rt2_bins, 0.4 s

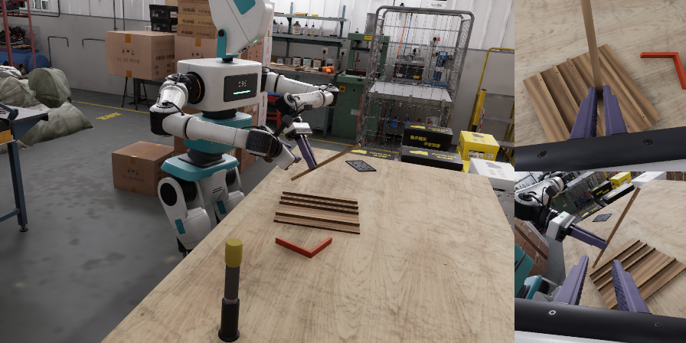R 509 -188 274, -14 92 -35, 84 -7 -53, 40. L 477 25 174, 63 -12 -77, 3 -98 18, 11. Base. Camera 1157 -1298 678, -54 77 -35, 80 59 7

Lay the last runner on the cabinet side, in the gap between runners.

0 140 148 124 151 156 96 176 119 75 137 126 110 123 255 128 128 128
